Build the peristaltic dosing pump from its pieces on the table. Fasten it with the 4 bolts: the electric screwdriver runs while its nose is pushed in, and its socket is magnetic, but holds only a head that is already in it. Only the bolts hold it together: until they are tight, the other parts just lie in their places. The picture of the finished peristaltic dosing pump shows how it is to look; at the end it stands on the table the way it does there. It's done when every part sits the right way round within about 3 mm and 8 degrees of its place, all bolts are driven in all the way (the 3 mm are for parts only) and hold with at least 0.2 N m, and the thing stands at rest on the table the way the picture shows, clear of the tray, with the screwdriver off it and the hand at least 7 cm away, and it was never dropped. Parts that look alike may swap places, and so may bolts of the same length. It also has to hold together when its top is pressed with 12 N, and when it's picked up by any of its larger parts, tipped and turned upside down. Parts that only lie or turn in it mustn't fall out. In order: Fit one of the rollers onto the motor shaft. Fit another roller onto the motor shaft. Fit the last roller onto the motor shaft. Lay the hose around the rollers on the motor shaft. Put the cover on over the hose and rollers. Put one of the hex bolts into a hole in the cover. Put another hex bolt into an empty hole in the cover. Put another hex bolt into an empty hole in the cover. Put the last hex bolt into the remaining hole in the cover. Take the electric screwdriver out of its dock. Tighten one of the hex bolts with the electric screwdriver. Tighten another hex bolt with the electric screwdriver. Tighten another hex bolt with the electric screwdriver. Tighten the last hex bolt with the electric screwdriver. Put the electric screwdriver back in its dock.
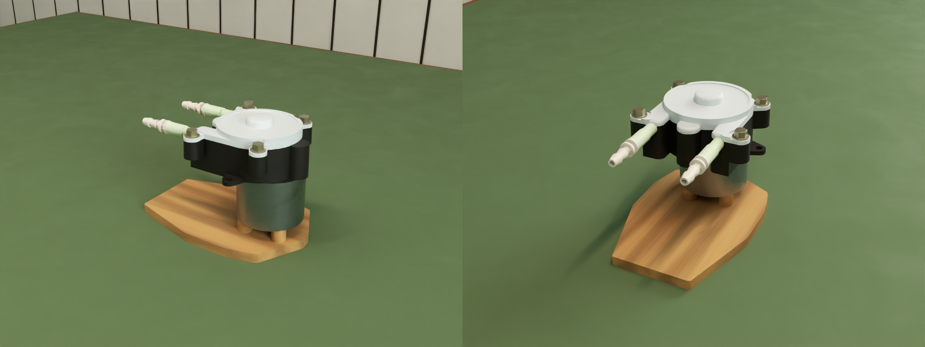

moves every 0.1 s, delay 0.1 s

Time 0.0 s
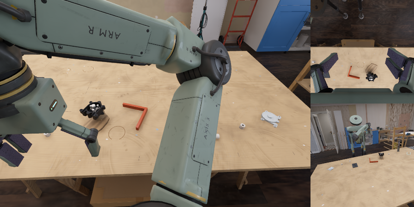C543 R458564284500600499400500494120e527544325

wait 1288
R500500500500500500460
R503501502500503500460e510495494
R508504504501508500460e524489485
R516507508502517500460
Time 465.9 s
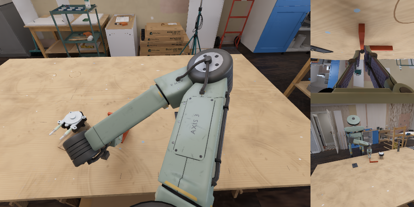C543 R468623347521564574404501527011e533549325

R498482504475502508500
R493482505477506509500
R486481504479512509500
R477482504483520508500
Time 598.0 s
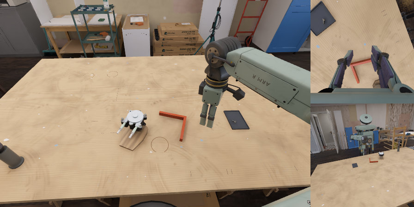C543 R556607346507600494445499416050e585551266

R549513517501511502500
R547515519501511501500
R544516520501511501500
R543518521502511501500
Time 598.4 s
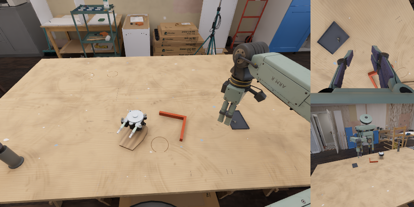C543 R577613354502600493432497427050e586557268

R543520521502511501500
R536519518501509501500
R529517516501507501500
R520512512501505500500
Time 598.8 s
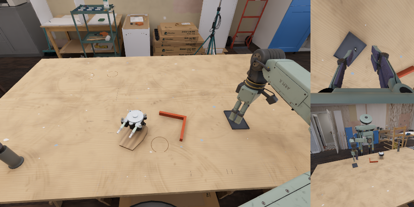C543 R591620361499600494423495436050e586562273

R512507508501503499500
R505503505
hold
hold
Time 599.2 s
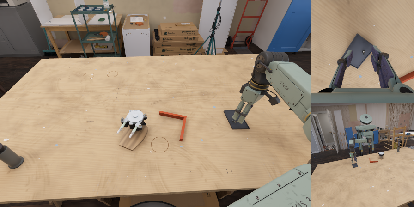C543 R596623364499600495421496439050e585564277

hold
hold
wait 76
R500500500500500500466
hold
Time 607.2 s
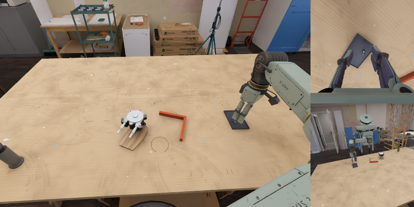C543 R596623364499600495421496439050e585564277

R499501500501500501500
R498503501
R497505501501499501500
R495507502502499501500
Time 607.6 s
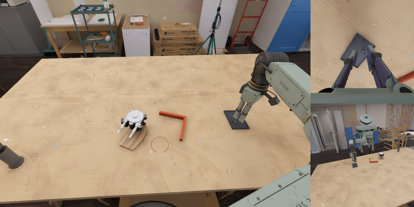C543 R595624364498600496421496439018e585565277

R495509503503499502500
R495509503502499502500
R496509503502499502500
R496509503502499501500
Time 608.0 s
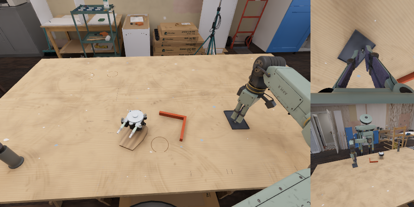C543 R594627365496600499422496438016e586567276

R498509501
R498509501501499500500
R499508500
R500506500
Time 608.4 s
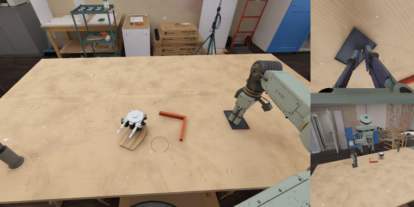C543 R592631366495600501423497436016e587570275

hold
R500501500
R500501500500500501484
hold
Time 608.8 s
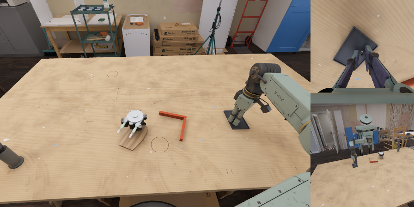C543 R592633366495600501423497436016e587570275

hold
hold
hold
hold
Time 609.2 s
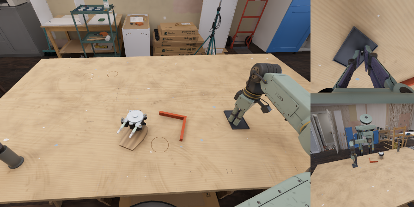C543 R592633366494600501423496436011e587570275

hold
hold
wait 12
R500499500
R500497500
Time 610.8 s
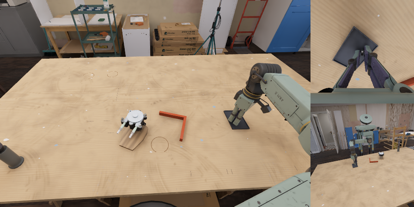C543 R592633366494600501423496436011e587570275

R499493500
R494489500500499499500
R486486500500497499500
R476486502500494500500e499496501
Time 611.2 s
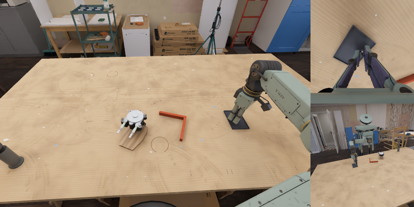C543 R591629366495600501424497435011e586569275

R467488504500491501500
R459491505500489500500
R453493506501488500500
R451495506501488500500
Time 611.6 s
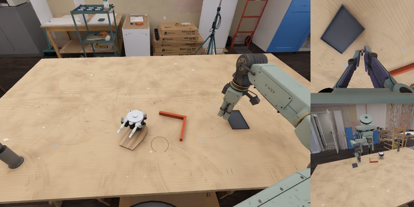C543 R575624367495600501433498425011e586566276

R453496505500488501500
R451497505500488501500
R452499506501488501500
R453500506501488500500
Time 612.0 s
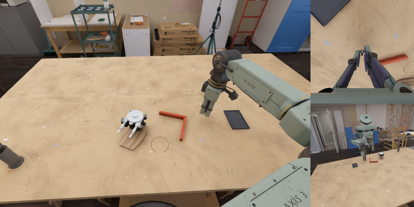C543 R552623370495600501450498414011e583564283

R454501505500488500500
R454503505500488501500e491504520
R454504505501488501500
R460505506501489501500
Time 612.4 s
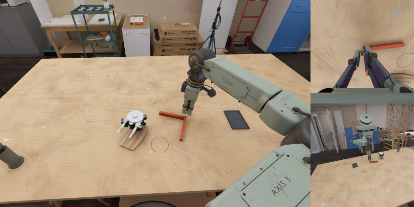C543 R532624371494600501466499406011e579565291

R467506505501491501500
R476505504500494500500
R485503502500496500500
R494501501
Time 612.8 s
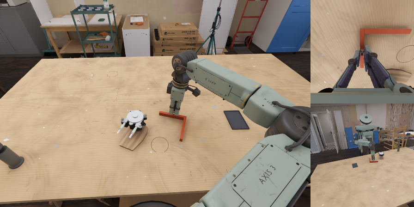C543 R522626373494600501475499403011e575566296

hold
R500500500
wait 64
R500501500
R500502500
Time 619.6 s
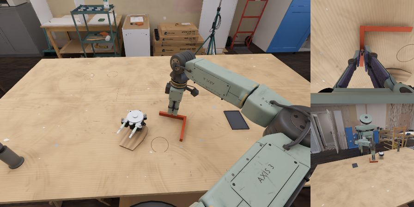C543 R521626373494600501476499403011e575566297

R500503500500500499500
R500504500
R499504500
R498504500
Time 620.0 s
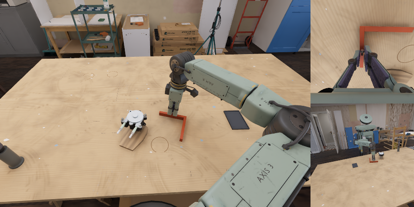C543 R521628373495600501476499403011e575567298

R499503500
R500502500
R500502500
R500502500
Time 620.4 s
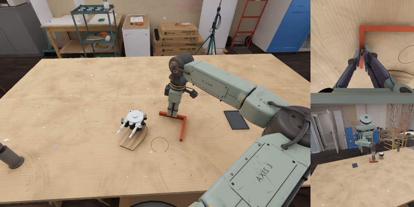C543 R521629373495600501476500403011e575567298

R500500500
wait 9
R500500500500500500514
R500500500500500499510
hold
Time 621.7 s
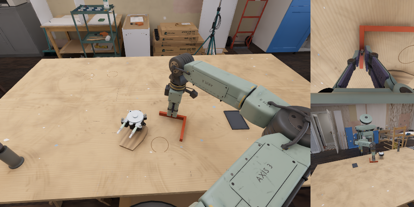C543 R521629373495600501476500403018e575567298

hold
R500500500500500501500
R500500500501500503500
R501499500502500507500
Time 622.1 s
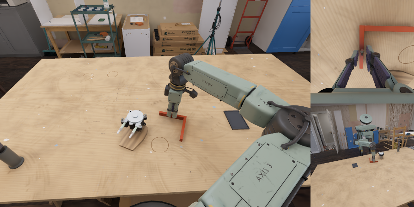C543 R521629373495600501476500403021e575567298

R501499499503501511500
R502499499504501515500
R502499499505501519500
R503499499506501522500
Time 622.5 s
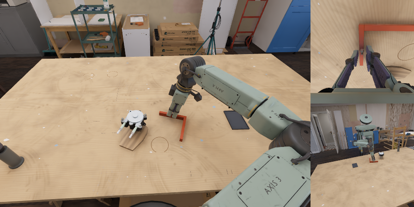C543 R521628373477597506475500403021e579573292

R503499499507500523500
R503500499507500523500
R503501499506500523500
R503502499506500522500
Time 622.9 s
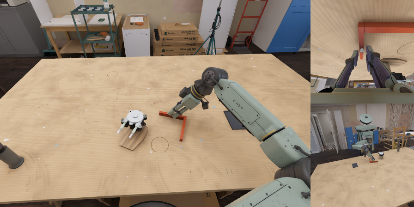C543 R522628372446583515474500403021e585588280

R503502499506500522500
R503503500506500522500
R502503500506500520500
R501502500505500516500
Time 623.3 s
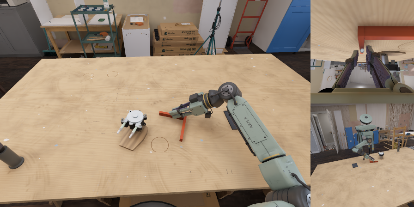C543 R524629372421557521474500403021e583609270

R501501500503500511500
R501501500501500507500
hold
hold
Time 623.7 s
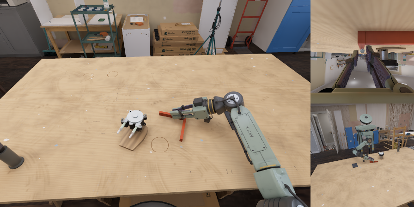C543 R524629372414546523474500403021e581615269

hold
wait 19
R500501500
R500501499
R500501499501500500500
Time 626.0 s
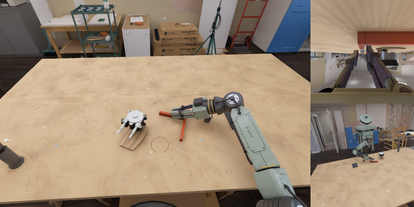C543 R524629372414546523474500403021e581616269

hold
hold
R500500500500500500479
hold
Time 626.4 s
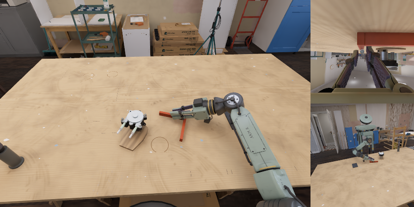C543 R524630372414546523474501403019e581616268

hold
hold
hold
hold
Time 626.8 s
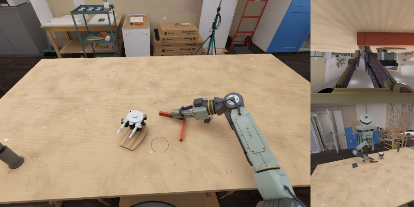C543 R524630372414546523474501403011e581616268

hold
hold
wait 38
R500498500
R500496500499500498500
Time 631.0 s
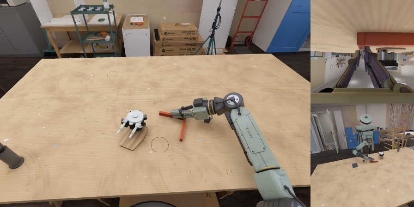C543 R524630372414546523474501403011e581616268

R499492500498500493500e504487505
R498488500497500488500
R497484500495500482500
R497482500493499477500
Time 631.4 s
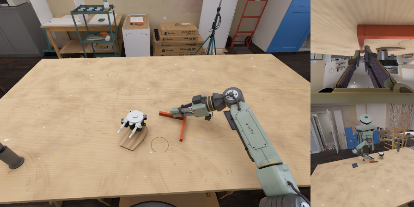C543 R524626372419555522474500403011e583611270

R496481501493498474500
R495482502494496474500
R494482501496489477500
R492485499497481482500
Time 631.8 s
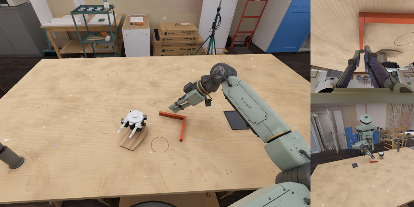C543 R522619372444582514477501403011e585586280

R490487498499471488500
R488489497500464493500
R487490496501458495500
R487491496501456496500
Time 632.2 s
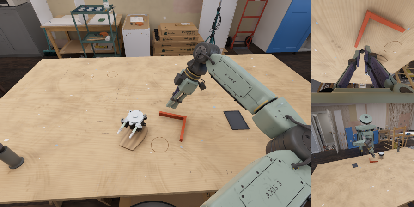C543 R517612371461592491525501403011e576574297

R487491496501456497500e477476527
R487492496502457498500e477464521
R487493496502457498500e477464518
R487494497502457499500e476468516
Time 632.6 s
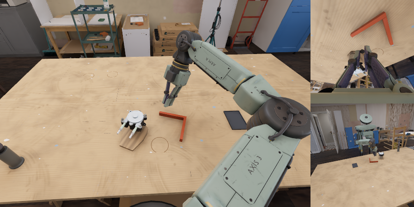C543 R512609370475593474574501432011e568565305

R487494497503455499500
R487496498503456499500e481488513
R487495498503457500500e481483509
R486495497503456500500
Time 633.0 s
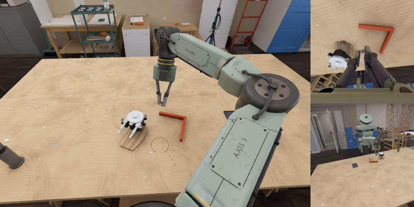C543 R507607368496595469600501490011e559556312

R487495496503457501500
R487496497503456502500
R486497498502456502500
R486498498502456502500
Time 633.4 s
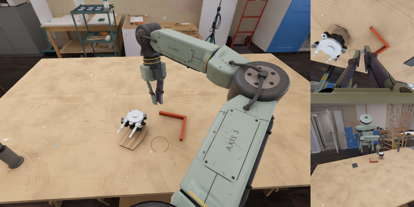C543 R501604367513596477585501553011e554551314

R486498499502457502500
R487498499501457503500
R486499498500457503500
R486500498500456503500
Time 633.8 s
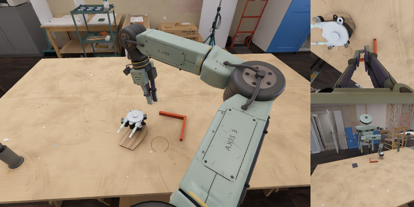C543 R495603366521598493527501596011e553552315

R486500498500456503500
R486500499500456504500e505496495
R486501499499456503500e505492494
R486501498498456503500
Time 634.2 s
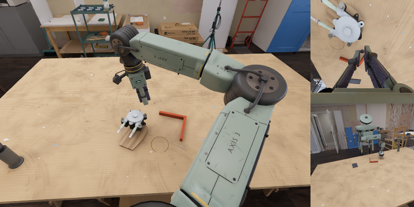C543 R489604365518598505470501596011e554552314

R485501498498456503500
R486501498498456502500
R487502498498457502500
R486503498497455502500
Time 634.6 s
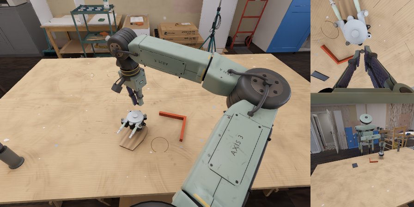C543 R483604364509599511419501558011e556555314

R486505498497456501500
R486506498497457500500
R487505498498461500500
R489504498498467500500
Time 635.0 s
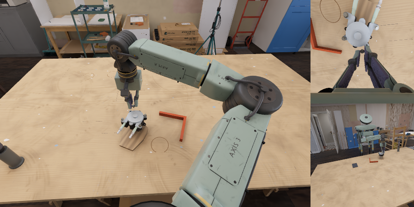C543 R476607363499600509401500489011e555563317

R493503498499477500500
R495502499499485500500
hold
hold
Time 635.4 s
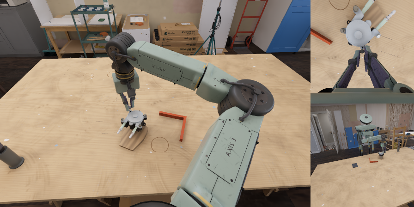C543 R474608363497600507408500461011e554564318

R500500499500500500500
hold
hold
hold
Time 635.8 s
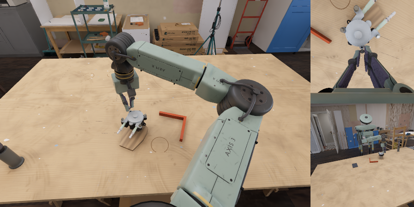C543 R473608362496600507409500460011e554565318

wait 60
R501502500
R501504499
R501504499
R501503499500500499500
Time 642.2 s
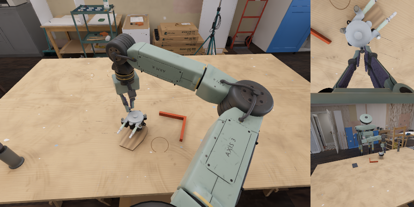C543 R474609362496600507409500459011e555565318

R501503499
R500503500
R500502500499500500500
R500502500498500499500
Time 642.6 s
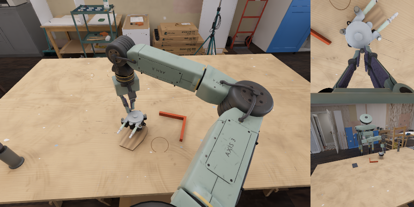C543 R474610362497600507409500459011e555565318

R500503500496500498500
R500503500495500498500
R500504500494500498500e493496504
R500504501495499498500e493492503
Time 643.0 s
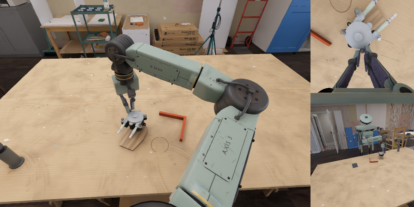C543 R474610362499600501409500460011e553565319

R500504501495499498500e493490503
R500501501495500498500
R499501501496500498500
R499501501496500498500
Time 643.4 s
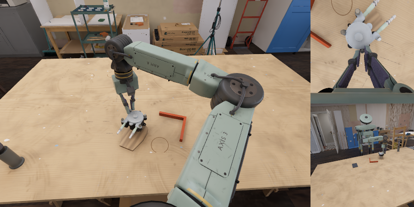C543 R474611362503600493409500459011e550562320

R500501501496500498500
R500501501495500498500e492495504
R499501501495500498500
R499501501496500498500e491491503
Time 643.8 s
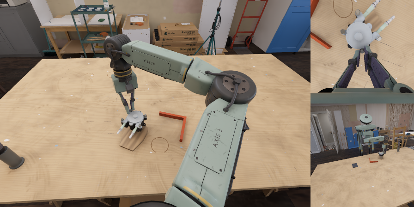C543 R473612363506599487409500459011e546561322

R499502501496500498500e491490502
R499500501496500498500
R500500501496500498500
R501500501497500499500e494497502
